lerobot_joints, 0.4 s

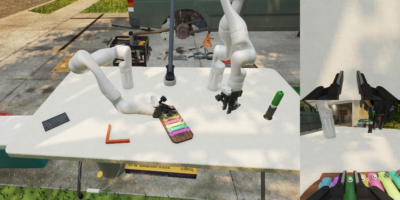R joints -16 75 -41 102 -38 41 141, 385 13 47, -38 85 -38, 92 40 -2, 16. L joints 23 26 30 120 -20 39 -95, 420 319 111, 0 0 -100, -91 -41 0, 30. Camera 1209 -29 790, -78 -9 -62, -9 100 -3
{"right_j1.pos": -15.7, "right_j2.pos": 74.6, "right_j3.pos": -40.6, "right_j4.pos": 102.2, "right_j5.pos": -37.8, "right_j6.pos": 41.4, "right_j7.pos": 141.4, "right_grip.pos": 19, "left_j1.pos": 23.4, "left_j2.pos": 25.5, "left_j3.pos": 29.5, "left_j4.pos": 119.9, "left_j5.pos": -20.0, "left_j6.pos": 39.2, "left_j7.pos": -94.6, "left_grip.pos": 35}

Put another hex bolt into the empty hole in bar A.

{"right_j1.pos": -15.8, "right_j2.pos": 73.9, "right_j3.pos": -40.9, "right_j4.pos": 102.6, "right_j5.pos": -37.9, "right_j6.pos": 41.6, "right_j7.pos": 141.1, "right_grip.pos": 19, "left_j1.pos": 23.4, "left_j2.pos": 25.5, "left_j3.pos": 29.5, "left_j4.pos": 119.9, "left_j5.pos": -20.0, "left_j6.pos": 39.2, "left_j7.pos": -94.6, "left_grip.pos": 35}
